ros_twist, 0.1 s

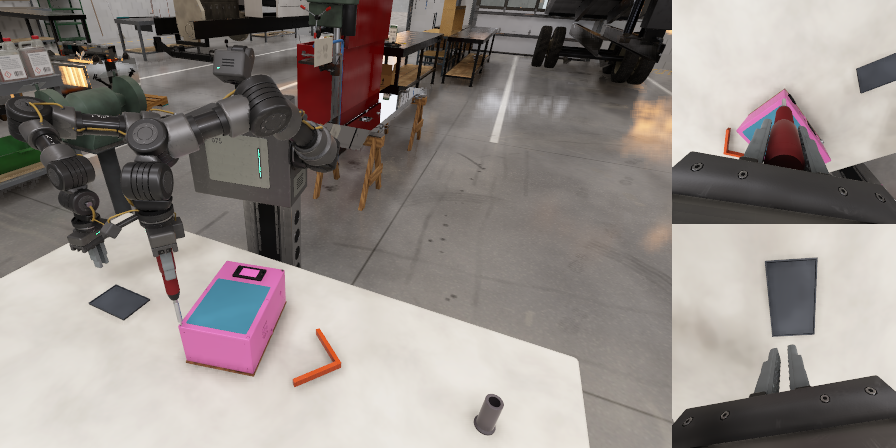R 444 -311 122, 0 0 -100, 100 0 0, 12. L 603 69 309, 1 0 -100, -71 -70 0, 35. Base. Camera 1142 566 838, -83 -19 -53, -25 97 4

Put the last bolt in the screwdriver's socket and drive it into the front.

right_twist: {linear: {x: 0.000, y: 0.000, z: 0.000}, angular: {x: 0.00, y: 0.00, z: 0.00}}
right_gripper: {position: 0.012}
left_twist: {linear: {x: -0.001, y: -0.006, z: -0.013}, angular: {x: 0.00, y: 0.00, z: 0.00}}
left_gripper: {position: 0.022}
cmd_vel: {linear: {x: 0.000, y: 0.000}, angular: {z: 0.00}}
